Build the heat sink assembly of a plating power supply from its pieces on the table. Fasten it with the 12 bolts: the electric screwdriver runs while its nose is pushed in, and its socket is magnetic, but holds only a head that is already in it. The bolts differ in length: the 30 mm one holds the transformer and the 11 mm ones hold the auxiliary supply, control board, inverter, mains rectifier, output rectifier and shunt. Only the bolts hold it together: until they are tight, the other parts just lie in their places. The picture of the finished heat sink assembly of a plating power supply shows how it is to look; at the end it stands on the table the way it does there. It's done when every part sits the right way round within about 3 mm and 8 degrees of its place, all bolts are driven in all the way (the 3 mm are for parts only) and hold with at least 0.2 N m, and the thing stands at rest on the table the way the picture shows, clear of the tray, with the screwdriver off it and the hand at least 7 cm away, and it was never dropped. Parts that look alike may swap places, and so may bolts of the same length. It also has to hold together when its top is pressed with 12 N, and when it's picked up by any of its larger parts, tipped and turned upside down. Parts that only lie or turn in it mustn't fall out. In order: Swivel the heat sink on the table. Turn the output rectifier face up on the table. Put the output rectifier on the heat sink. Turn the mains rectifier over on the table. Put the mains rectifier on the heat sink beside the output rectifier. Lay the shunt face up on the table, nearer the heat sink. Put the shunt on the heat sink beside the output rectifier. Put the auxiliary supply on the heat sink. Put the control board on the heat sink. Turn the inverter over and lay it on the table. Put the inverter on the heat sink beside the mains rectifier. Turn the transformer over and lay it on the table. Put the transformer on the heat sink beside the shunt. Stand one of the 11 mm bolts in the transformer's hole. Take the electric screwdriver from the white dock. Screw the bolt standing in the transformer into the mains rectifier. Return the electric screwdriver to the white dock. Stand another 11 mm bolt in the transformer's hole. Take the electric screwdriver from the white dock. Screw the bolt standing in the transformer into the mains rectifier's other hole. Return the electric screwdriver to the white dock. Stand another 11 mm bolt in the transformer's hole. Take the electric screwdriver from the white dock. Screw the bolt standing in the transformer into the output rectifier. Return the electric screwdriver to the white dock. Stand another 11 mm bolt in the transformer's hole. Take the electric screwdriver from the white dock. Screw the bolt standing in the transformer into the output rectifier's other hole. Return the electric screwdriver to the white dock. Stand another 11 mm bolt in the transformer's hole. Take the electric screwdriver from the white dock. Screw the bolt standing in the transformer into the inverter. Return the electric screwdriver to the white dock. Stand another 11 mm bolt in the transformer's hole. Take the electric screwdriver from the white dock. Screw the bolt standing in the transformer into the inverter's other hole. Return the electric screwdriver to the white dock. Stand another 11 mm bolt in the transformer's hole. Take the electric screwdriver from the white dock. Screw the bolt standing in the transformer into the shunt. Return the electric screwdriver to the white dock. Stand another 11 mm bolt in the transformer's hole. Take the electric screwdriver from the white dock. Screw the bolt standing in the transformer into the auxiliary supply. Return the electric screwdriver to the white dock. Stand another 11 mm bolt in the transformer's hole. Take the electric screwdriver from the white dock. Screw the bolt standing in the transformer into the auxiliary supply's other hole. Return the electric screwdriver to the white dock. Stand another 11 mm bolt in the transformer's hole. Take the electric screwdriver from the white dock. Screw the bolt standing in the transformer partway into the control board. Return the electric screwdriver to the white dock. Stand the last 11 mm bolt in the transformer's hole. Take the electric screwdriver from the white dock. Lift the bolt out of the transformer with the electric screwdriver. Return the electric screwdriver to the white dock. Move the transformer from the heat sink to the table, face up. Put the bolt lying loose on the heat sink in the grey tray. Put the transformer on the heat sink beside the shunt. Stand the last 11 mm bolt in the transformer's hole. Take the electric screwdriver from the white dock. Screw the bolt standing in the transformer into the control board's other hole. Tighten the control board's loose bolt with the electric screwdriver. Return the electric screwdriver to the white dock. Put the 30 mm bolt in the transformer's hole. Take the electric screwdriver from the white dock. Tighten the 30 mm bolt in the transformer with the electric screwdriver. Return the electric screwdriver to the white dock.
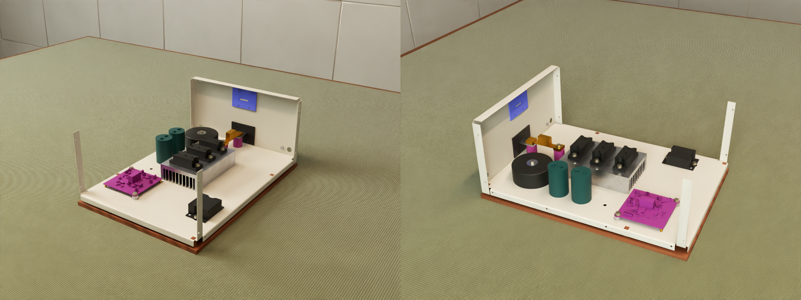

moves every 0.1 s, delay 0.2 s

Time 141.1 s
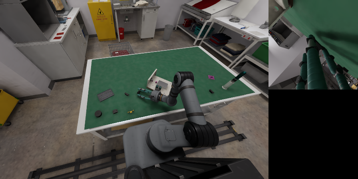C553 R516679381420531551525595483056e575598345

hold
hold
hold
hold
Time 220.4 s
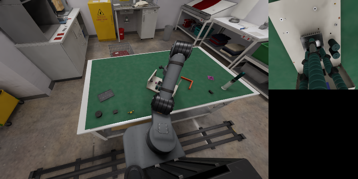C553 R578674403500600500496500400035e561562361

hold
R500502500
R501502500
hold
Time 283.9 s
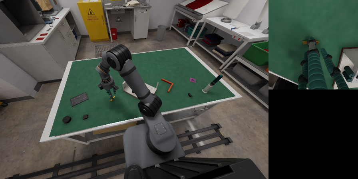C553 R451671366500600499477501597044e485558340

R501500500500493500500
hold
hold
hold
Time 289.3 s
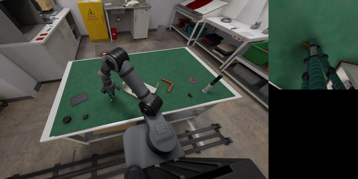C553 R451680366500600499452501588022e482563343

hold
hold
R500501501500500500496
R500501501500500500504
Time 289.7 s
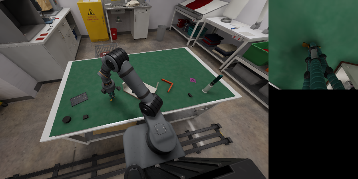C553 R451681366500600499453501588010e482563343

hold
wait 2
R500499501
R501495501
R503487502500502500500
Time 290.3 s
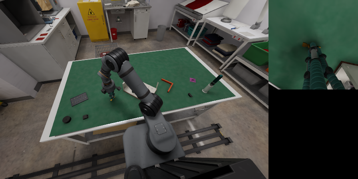C553 R451681366500600499453501588010e482563343

R506479504500505500500
R511471507500510500500
R516464510500515499500
R520460514500519499500
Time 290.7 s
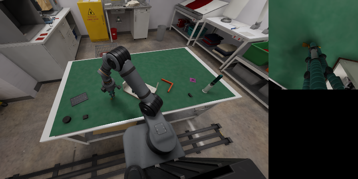C553 R452676367500600500456500590010e485560342

R521459516500521499500
R523460517500522499500
R524463518500523499500
R527470521500526500500
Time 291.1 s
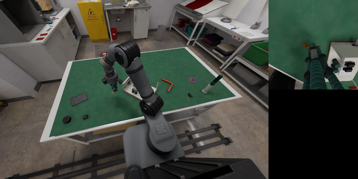C553 R460658373500600500481500598010e496552339

R532480524500530500500
R537489527500534500500
R540495529500537499500
R541499530500538499500
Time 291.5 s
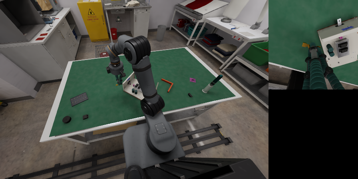C553 R472645382500600500521500598010e506548339

R540501530500538500500
R536504527501533500500
R529508521501527500500
R519513514501518499500
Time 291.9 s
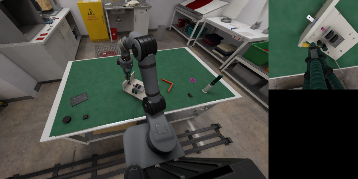C553 R490644395500600499571501571010e513549345

R510518507501509499500
R503521503501503500500
R501523500500501500500
R500524500
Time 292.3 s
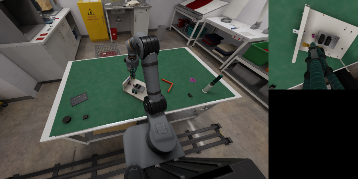C553 R499650401501600499588500547010e516552351

R500524500
R500522500
R500520500
R500516500
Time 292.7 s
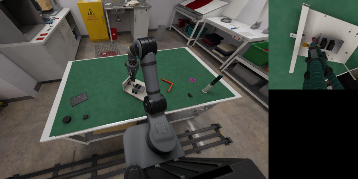C553 R499660401501600499589500546010e515555355

R500511500
R500506500
hold
hold
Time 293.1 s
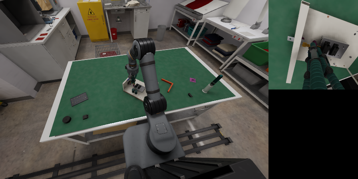C553 R499668401501600499589500546010e514558358

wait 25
R499501500
R498502501
R497503502501500501500
R497504502
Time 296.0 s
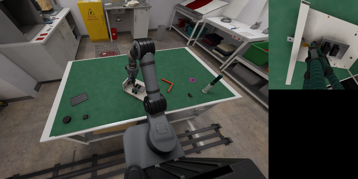C553 R499668401501600499589500546010e514558358

R498504502500499501500
R498504502
R499503501
R499501500
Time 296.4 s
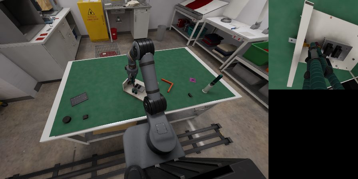C553 R498670402500600500588500547010e513559359

hold
hold
hold
hold
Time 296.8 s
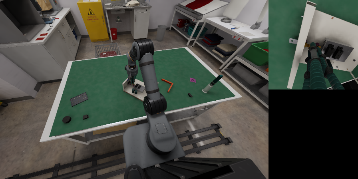C553 R497671402499600500588501547010e513560359

R500500500
R500501500
hold
R500502499
hold
R501501500
R501501501
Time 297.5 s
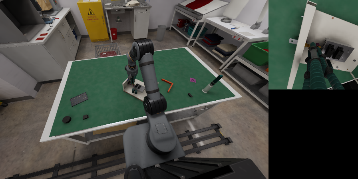C553 R497671402499600500588501547010e513560360

R501502501
R500502501
R499502501
hold
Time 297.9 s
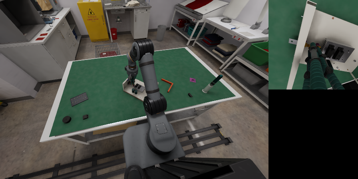C553 R498672403499600500588501547010e513560360

R499502500
hold
R500501500
hold
R500502500
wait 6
R500502500500500500514
R500502500500500500510
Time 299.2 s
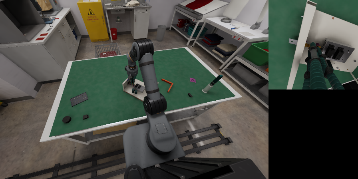C553 R497672403499600500588501547010e513560360

hold
hold
hold
hold
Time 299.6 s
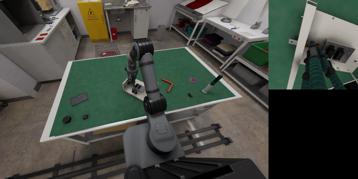C553 R497672402499600500588501547020e513560360

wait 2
R500498500
R500496500
R500493500
R500491500
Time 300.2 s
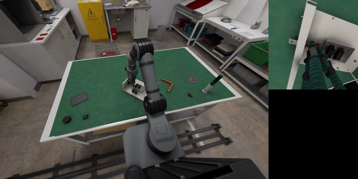C553 R497672402499600500588501547020e513560360

R500490501500500500530
R500491501
R500491500
R500492499
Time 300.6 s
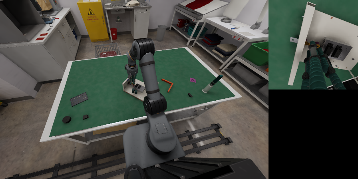C553 R497668403499600500588501547022e514558358

R500494500
R500496500
hold
hold
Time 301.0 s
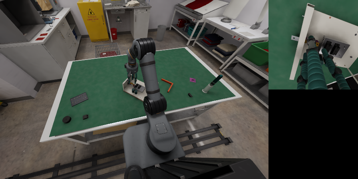C553 R497665403499600500588501547050e514557357

hold
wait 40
R500496500
R500491500
R499481500
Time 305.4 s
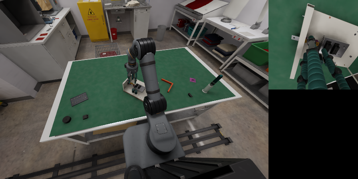C553 R497664403499600500588501547050e514557357

R498471499
R494468494
R487471488
R478480481500500500530
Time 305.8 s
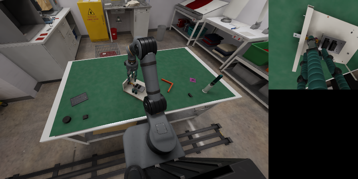C553 R497656402499600500588501547050e515554353

R469490474
R464497470499500499500
R462499469
R461499469
